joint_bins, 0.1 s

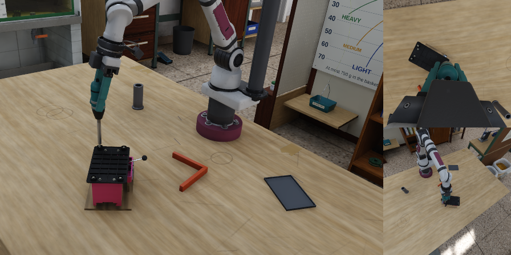R joints 0 28 82 -22 65 -3, 502 -16 241, 25 -6 -97, -22 -97 0, 36. Camera 973 785 699, -63 -60 -49, -72 68 9

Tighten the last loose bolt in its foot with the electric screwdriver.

128 128 128 128 128 128 2
